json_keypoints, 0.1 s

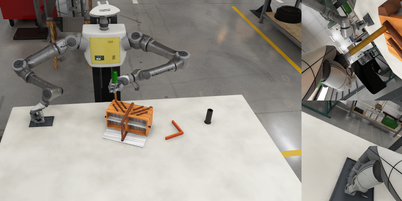R 533 -458 7, 21 7 -97, -9 -99 -9, 0, tips 19 44 122, 19 56 124, 7 47 75, -11 45 66. L 601 22 277, 89 -44 -5, 45 89 5, 0, tips 22 -64 115, 22 -41 73, 6 -39 73, -10 -36 67. Base. Camera 2077 -5 1333, -78 15 -60, 15 99 5
{"right": {"points": [507.1, -465.8, 124.0, 533.6, -447.7, 8.0, 531.7, -467.5, 6.2], "thumb": [18.6, 44.4, 122.2], "index": [19.5, 56.3, 124.2], "middle": [7.4, 46.9, 74.6], "ring": [-10.7, 44.6, 66.3]}, "left": {"points": [493.4, 75.6, 283.3, 605.2, 31.3, 277.5, 596.3, 13.4, 276.5], "thumb": [22.4, -63.7, 115.4], "index": [21.8, -41.1, 72.6], "middle": [5.5, -39.5, 73.3], "ring": [-10.0, -36.0, 67.1]}, "base": [0.0, 0.0, 0.000]}

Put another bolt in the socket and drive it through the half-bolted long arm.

{"right": {"points": [507.0, -466.2, 124.9, 533.5, -448.1, 8.8, 531.6, -467.9, 7.0], "thumb": [17.6, 46.1, 121.6], "index": [19.6, 54.8, 122.5], "middle": [7.3, 47.2, 74.2], "ring": [-10.6, 44.6, 66.1]}, "left": {"points": [493.0, 75.5, 286.0, 604.7, 31.1, 279.6, 595.8, 13.2, 278.5], "thumb": [24.5, -71.2, 109.7], "index": [22.5, -48.9, 60.0], "middle": [5.8, -48.5, 62.3], "ring": [-10.5, -46.8, 58.9]}}
